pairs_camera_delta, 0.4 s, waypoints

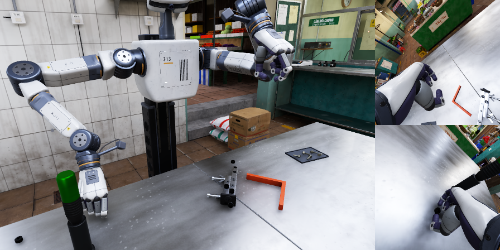R -254 264 675, 2 94 35, 42 31 -85, 14, tips 17 26 106, 17 67 108, 6 43 74, -10 40 66, -22 39 59. L 224 -116 601, 3 94 34, -51 -28 81, 14, tips 17 -26 107, 17 -68 108, 6 -43 74, -10 -40 66, -21 -39 60. Camera 474, -2 -94 -35

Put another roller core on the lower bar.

R: position x=-1 y=+4 z=+2 grip=+1 thumb thumb_x=+0 thumb_y=+0 thumb_z=+0 index index_x=+0 index_y=+0 index_z=+0 middle middle_x=+0 middle_y=+0 middle_z=+0 ring ring_x=+0 ring_y=+0 ring_z=+0 little little_x=+0 little_y=+0 little_z=+0 | L: grip=-1 thumb thumb_x=+0 thumb_y=+0 thumb_z=+0 index index_x=+0 index_y=+0 index_z=+0 middle middle_x=+0 middle_y=+0 middle_z=+0 little little_x=+0 little_y=+0 little_z=+0
